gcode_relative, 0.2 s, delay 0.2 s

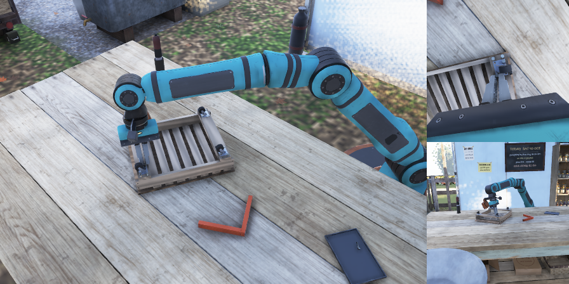R 843 -555 86, 10 18 -98, 88 -48 0, 6. Base. Camera 1258 153 889, -52 -52 -68, -69 72 -1

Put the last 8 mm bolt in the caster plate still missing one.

G91 G1 X-0.6 Y-0.7 Z-2.2 A0.0 B0.0 C0.0 S0.0
